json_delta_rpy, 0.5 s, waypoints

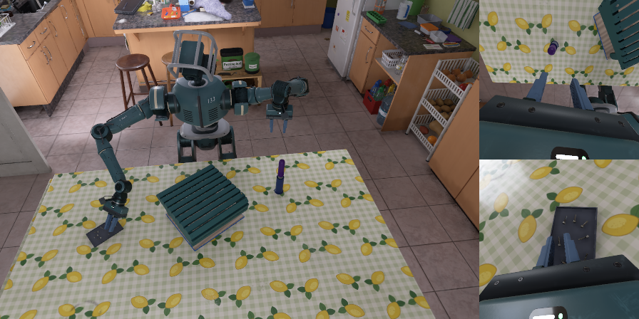R 576 -465 32, 60 -41 -69, -56 -83 0, 20. L 389 352 404, 0 0 -100, -18 -98 0, 46. Base. Camera 1468 93 1283, -72 6 -70, 9 100 -2

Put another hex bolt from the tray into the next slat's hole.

{"right": {"position": {"x": 1.2, "y": 0.5, "z": -4.0}, "rotation": {"roll": 0.0, "pitch": 0.0, "yaw": -2.5}, "grip": 0.11}, "base": {"forward": 0.0, "left": 0.2, "turn_left": 0.0}}
